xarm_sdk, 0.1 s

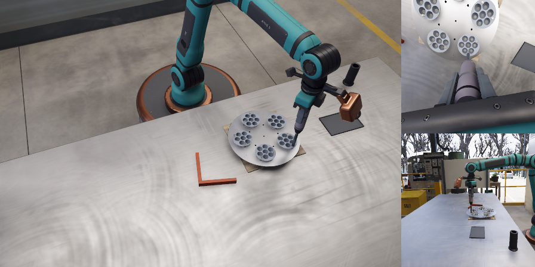R 625 410 201, 1 0 -100, -81 59 -1, 33. Base. Camera 1384 87 1046, -63 -1 -78, -2 100 0
arm.set_servo_cartesian([625.4, 409.8, 201.1, -179.6, 0.6, -126.2])
arm.set_gripper_position(251)
base.move(0.0, 0.0, 0.0)

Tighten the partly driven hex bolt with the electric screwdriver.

arm.set_servo_cartesian([625.4, 410.3, 198.0, -179.7, 0.7, -126.2])
arm.set_gripper_position(5)
base.move(0.0, -0.1, 0.0)
